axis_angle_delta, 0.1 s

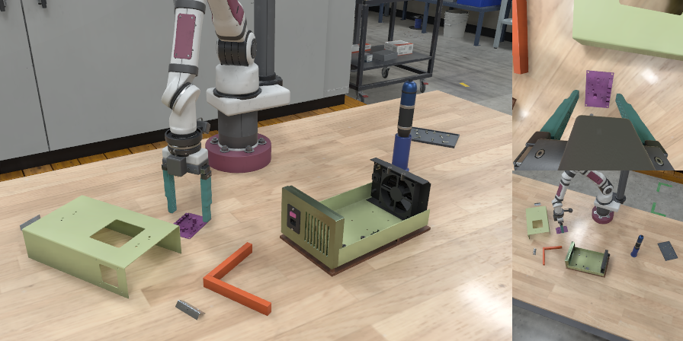R 241 -240 36, -1 1 -100, -82 -57 0, 71. Camera 1120 -579 583, -78 44 -44, 49 87 0

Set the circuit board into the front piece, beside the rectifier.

position: 0.0 -0.1 -0.5
